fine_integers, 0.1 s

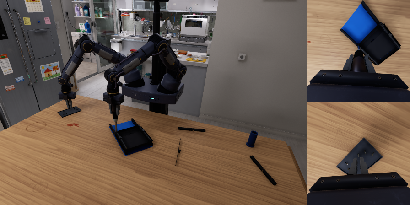R 393 -544 38, 0 0 -100, -43 90 0, 8. L 532 -34 183, 0 0 -100, 1 100 0, 32. Base. Camera 1301 503 723, -83 -32 -46, -37 93 3
39332,-54394,3785,-6970,30624,35,821,53245,-3400,18298,-112,-31372,68,3189,0,0,0

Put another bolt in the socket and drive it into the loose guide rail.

39396,-54385,2759,-6969,30625,38,921,53203,-3336,17895,-120,-31358,-8,12,-2,3,1
